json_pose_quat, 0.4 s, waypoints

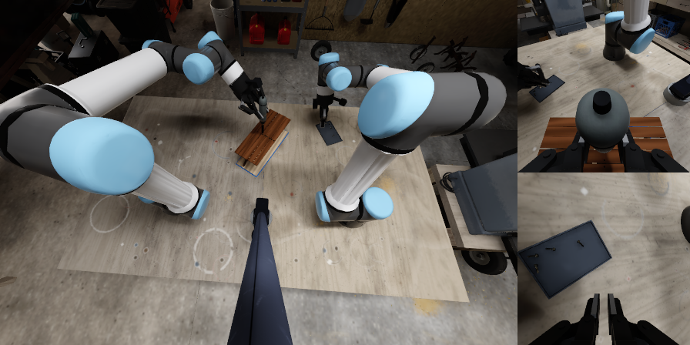R 491 -285 110, -39 -19 -90, -92 14 37, 10. L 390 28 282, -35 -65 -68, -87 50 -2, 31. Camera -103 4 839, 37 3 -93, 7 -100 0
{"right": {"position": [0.491, -0.285, 0.110], "rotation": [0.215, 0.654, -0.722, -0.062], "gripper": 0.010}, "left": {"position": [0.390, 0.028, 0.282], "rotation": [0.344, 0.456, -0.794, 0.209], "gripper": 0.031}}

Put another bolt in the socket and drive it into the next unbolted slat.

{"right": {"position": [0.485, -0.333, 0.093], "rotation": [0.103, 0.811, -0.576, -0.028]}, "left": {"position": [0.390, 0.028, 0.283], "gripper": 0.010}}
